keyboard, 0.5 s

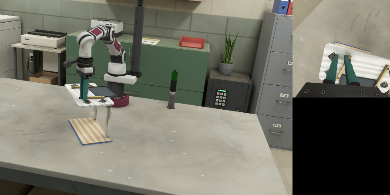R -229 462 1307, -1 100 1, -58 -1 81, 19. Camera 669, 3 32 95, 100 -9 0

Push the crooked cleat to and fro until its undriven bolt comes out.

> x10
